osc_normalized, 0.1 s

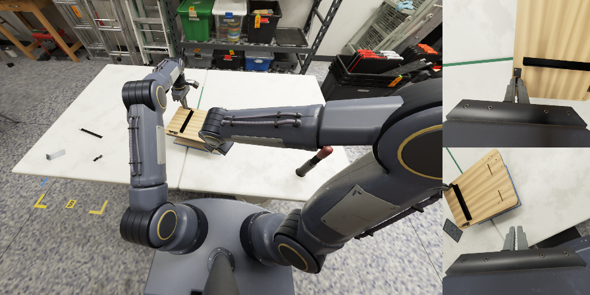R 344 61 207, 32 10 -94, -46 -85 -25, 4. L 651 269 112, 0 0 -100, -98 18 0, 4. Base. Camera 41 7 694, 52 5 -85, 10 -100 0

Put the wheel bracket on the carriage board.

[0.000, 0.000, 0.000, 0.000, 0.000, 0.000, 0.87, 0.000, 0.000, 0.000, 0.000, 0.000, 0.000, 0.66, 0.000, 0.000, 0.000]
